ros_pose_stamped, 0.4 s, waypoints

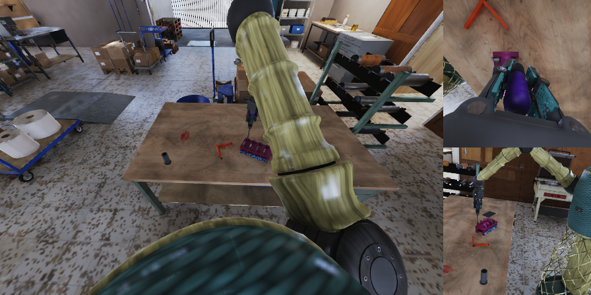R 763 -589 1019, 1 1 -100, 32 -95 -1, 29. Base. Head -27 47. Camera 121 -37 1618, 61 -31 -73, -45 -89 0
pose: {position: {x: 0.7627, y: -0.5891, z: 1.0189}, orientation: {x: -0.986, y: -0.164, z: -0.005, w: 0.004}}
gripper: {position: 0.0293}
base: {forward: 0.0000, left: 0.0000, turn_left: 0.000}
head: {pan: -0.471, tilt: 0.819}

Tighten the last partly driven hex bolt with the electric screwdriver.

pose: {position: {x: 0.7627, y: -0.5889, z: 1.0126}, orientation: {x: -0.986, y: -0.164, z: -0.007, w: 0.003}}
gripper: {position: 0.0146}
